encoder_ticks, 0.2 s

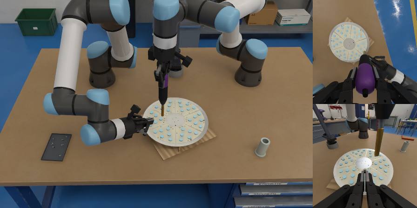R joints -4 29 91 62 46 24, 530 -153 164, -57 73 -39, 79 61 -1, 2. L joints 37 26 52 79 90 105, 519 -95 383, 2 -1 -100, 93 -37 2, 35. Camera 1305 -138 1034, -71 2 -70, 2 100 0
2002,2377,3080,2749,2577,2318,2,2470,2346,2643,2952,3074,3244,35

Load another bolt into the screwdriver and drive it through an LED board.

2005,2371,3119,2736,2482,2305,0,2470,2347,2641,2950,3074,3244,25
